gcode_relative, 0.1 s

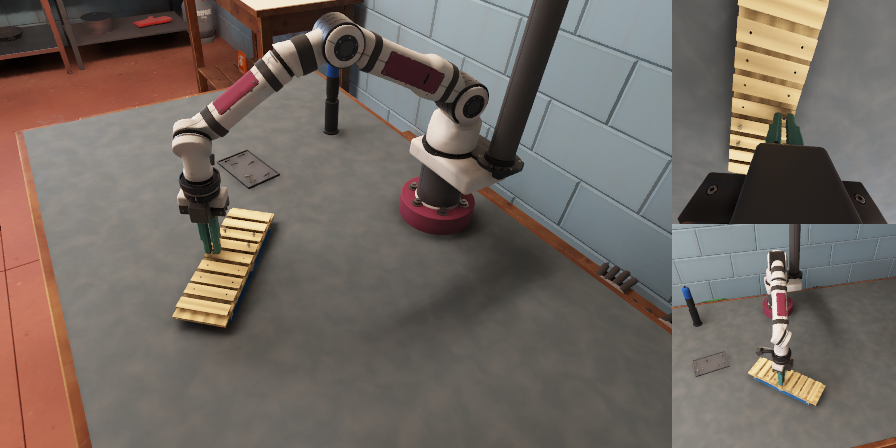R 509 -88 49, 0 -2 -100, 83 -55 1, 6. Camera 667 580 685, -42 -63 -66, -85 53 4

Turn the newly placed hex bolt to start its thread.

G91 G1 X0.0 Y0.0 Z0.0 A-0.2 B-0.1 C-11.3 S0.0
